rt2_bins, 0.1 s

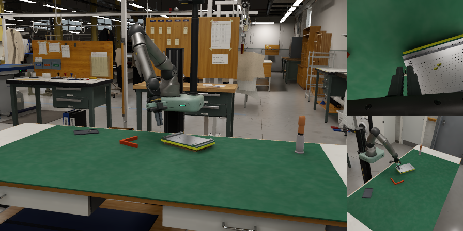R 491 61 111, 19 24 -95, -75 67 2, 6. Base. Camera 2299 567 532, -95 -23 -20, -23 97 1

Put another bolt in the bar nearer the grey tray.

0 129 132 126 129 127 139 255 128 128 128
